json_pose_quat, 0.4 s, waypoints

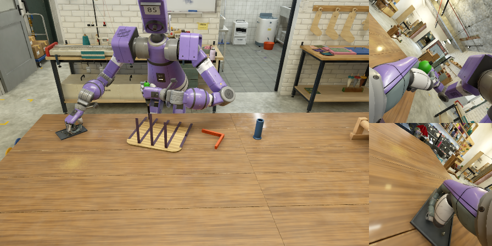R 399 -408 759, 8 -4 -100, 91 -41 9, 0, tips 18 38 106, 19 51 108, 7 44 71, -10 40 63. L 218 -51 1011, -75 -66 -1, -66 75 -3, 0, tips 35 -64 103, 20 -38 67, 6 -37 67, -10 -34 61. Base. Camera 1486 408 1547, -85 -15 -50, -18 98 2
{"right": {"position": [0.399, -0.408, 0.759], "rotation": [0.040, 0.838, 0.544, 0.023], "gripper": 0.000, "thumb": [0.018, 0.038, 0.106], "index": [0.019, 0.051, 0.108], "middle": [0.007, 0.044, 0.071], "ring": [-0.010, 0.040, 0.063]}, "left": {"position": [0.218, -0.051, 1.011], "rotation": [0.656, 0.238, -0.668, 0.257], "gripper": 0.000, "thumb": [0.035, -0.064, 0.103], "index": [0.020, -0.038, 0.067], "middle": [0.006, -0.037, 0.067], "ring": [-0.010, -0.034, 0.061]}, "base": [0.000, 0.000, 0.000]}

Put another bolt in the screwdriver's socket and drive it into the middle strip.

{"right": {"position": [0.399, -0.408, 0.768], "thumb": [0.018, 0.042, 0.104], "index": [0.020, 0.048, 0.105], "middle": [0.007, 0.044, 0.067], "ring": [-0.010, 0.040, 0.059]}, "left": {"rotation": [0.655, 0.238, -0.670, 0.257], "thumb": [0.034, -0.066, 0.102], "index": [0.022, -0.047, 0.057], "middle": [0.006, -0.044, 0.060], "ring": [-0.010, -0.044, 0.054]}}
